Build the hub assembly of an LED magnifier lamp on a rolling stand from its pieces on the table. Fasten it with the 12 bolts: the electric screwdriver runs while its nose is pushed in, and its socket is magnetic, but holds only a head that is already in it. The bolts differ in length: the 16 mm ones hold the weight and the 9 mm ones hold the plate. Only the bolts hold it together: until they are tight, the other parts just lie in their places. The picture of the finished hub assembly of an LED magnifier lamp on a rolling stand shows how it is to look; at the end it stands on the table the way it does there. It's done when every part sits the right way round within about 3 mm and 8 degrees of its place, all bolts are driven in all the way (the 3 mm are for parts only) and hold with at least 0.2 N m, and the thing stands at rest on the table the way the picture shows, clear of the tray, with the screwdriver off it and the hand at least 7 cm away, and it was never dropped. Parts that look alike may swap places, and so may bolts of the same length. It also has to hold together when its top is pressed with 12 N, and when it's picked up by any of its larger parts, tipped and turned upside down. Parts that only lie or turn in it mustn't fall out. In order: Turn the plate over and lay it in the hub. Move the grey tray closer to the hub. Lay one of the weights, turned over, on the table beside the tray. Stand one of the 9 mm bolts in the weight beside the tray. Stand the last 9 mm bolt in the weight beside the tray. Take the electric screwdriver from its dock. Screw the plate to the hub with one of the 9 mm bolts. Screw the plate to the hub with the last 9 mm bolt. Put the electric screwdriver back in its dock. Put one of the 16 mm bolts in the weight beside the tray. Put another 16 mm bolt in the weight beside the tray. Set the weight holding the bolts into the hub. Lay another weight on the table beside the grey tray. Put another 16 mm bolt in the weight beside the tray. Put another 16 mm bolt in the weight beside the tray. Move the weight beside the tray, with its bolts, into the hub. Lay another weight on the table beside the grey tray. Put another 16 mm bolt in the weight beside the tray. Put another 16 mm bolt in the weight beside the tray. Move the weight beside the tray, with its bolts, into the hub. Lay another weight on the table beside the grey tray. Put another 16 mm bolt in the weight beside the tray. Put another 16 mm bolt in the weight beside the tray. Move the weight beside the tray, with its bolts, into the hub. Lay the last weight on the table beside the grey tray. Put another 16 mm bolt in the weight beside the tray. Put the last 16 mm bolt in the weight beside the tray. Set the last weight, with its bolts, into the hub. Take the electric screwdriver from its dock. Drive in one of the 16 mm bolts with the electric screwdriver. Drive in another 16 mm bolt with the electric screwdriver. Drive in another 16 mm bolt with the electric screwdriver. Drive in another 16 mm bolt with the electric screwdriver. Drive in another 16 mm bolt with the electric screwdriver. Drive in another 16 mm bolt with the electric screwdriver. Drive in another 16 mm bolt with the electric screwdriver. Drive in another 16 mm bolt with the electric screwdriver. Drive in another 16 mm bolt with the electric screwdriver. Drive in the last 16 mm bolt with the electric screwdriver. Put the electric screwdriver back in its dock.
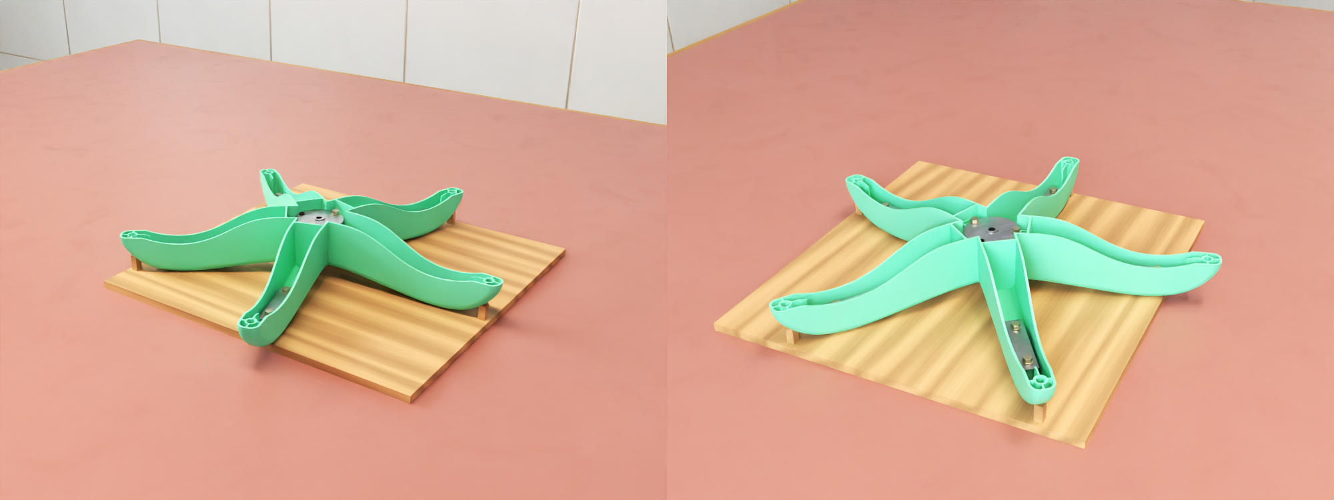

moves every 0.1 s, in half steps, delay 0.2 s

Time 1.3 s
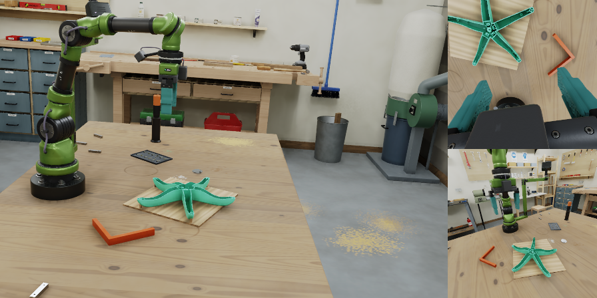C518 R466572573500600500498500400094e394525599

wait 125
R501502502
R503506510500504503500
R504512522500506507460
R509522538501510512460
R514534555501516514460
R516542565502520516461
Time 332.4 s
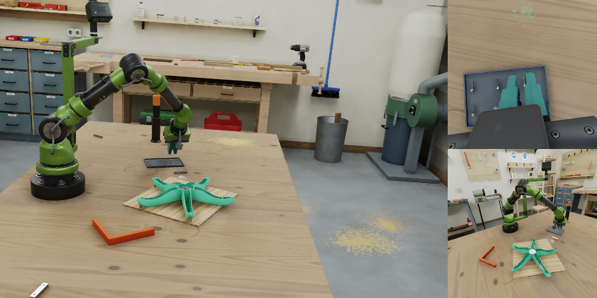C518 R457644698479582553593500537012e434551614

R500512500
hold
hold
hold
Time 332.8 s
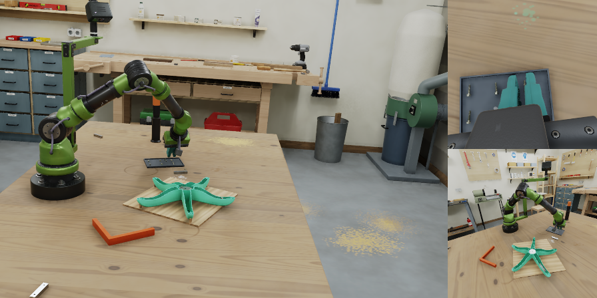C518 R456647698477579557593500537012e437555612

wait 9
R500502500
R502508499
R502514499
R500516500
R500514500
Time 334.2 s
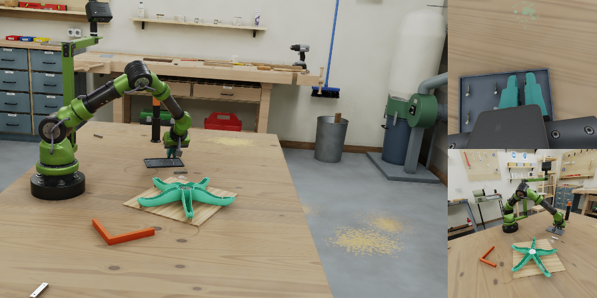C518 R456648698477579557593500537012e437556613

R500510500
R500506500
R500504500
hold
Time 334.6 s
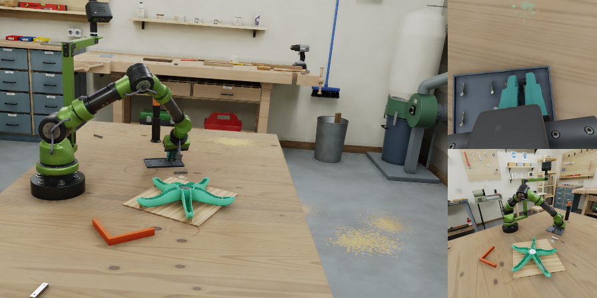C518 R457651698477579557593500537012e439558613

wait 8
R500502500
R500502500500500500488
hold
hold
hold
hold
hold
hold
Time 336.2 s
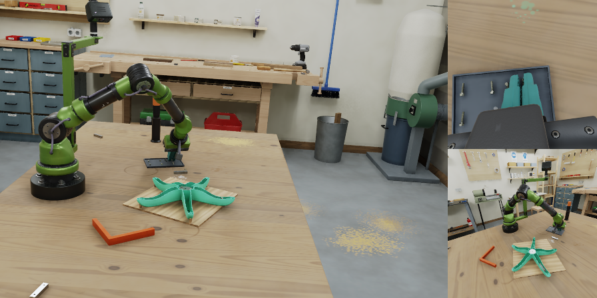C518 R457651698477579557593500537006e439558613

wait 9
R500498500
R500494500
R500486500
R499476498497500500500
R501470494492500496500
R502470489484500492500
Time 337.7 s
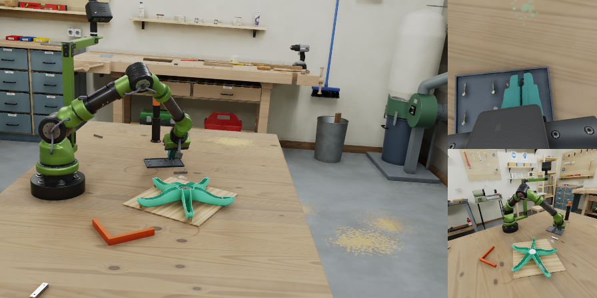C518 R457648698477579556593500537006e437555613

R504472482474502489500
R506480475465502486500
R508486471458502484500
R508490467455502484500
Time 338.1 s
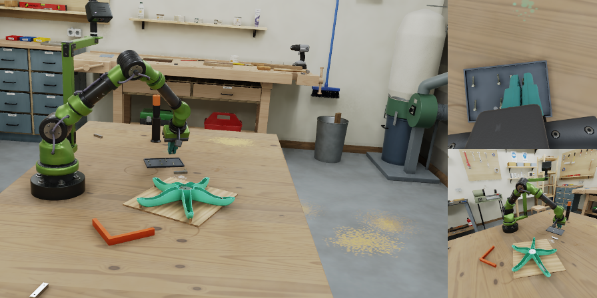C518 R457642694485590541593500536006e428546620

R509492466454504485500
R511496464452504483500
R511498464454502482500
R509500466455502484500
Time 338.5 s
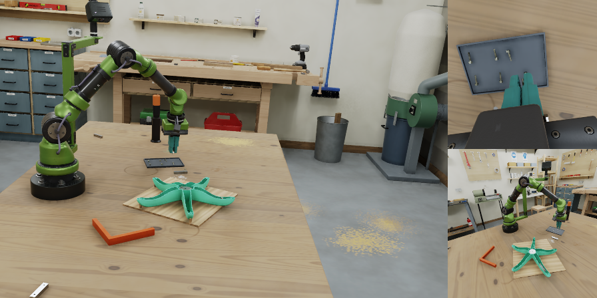C518 R459640688495599512594500534006e421542629

R509502466454502485500
R508504464452502483500
R506504465452502483500
R506506465454502485500
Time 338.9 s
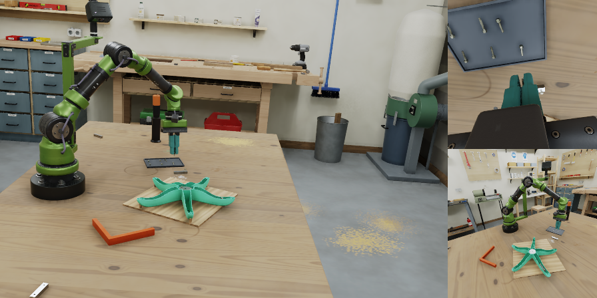C518 R461640680508597477595500533006e415543640

R506510468456504485500
R505516474460502487500
R503520478467502490500
R502522483477502492500
